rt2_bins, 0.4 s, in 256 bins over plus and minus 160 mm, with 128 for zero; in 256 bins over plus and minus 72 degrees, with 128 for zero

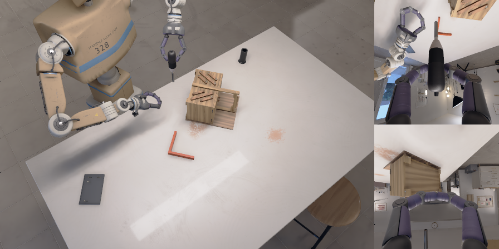R 380 -33 908, 29 84 -46, -93 35 7, 0, tips 0 -7 129, 0 6 130. L 436 20 1172, 28 -58 -76, 89 45 -2, 28, tips 0 22 145, 0 -23 146. Base. Camera 996 -780 2135, -28 47 -84, 85 52 0

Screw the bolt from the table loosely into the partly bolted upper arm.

0 121 135 154 161 111 123 255 128 131 127 128 125 127 82 107 125 127 127 118 229 128 128 128 128 128 128 128 128 128
